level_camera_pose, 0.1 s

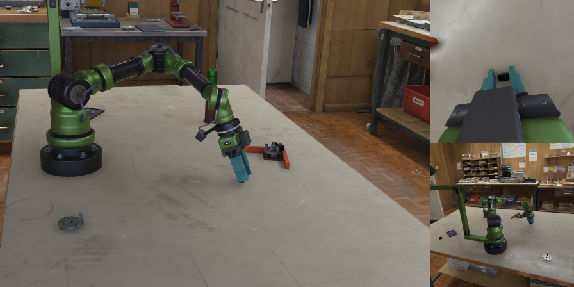R 108 608 1445, 37 92 -9, -24 0 -97, 32. Camera 633, 2 34 94, 100 -5 0
R527652611537592491476500403032

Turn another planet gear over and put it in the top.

R527652611556582486476500403032
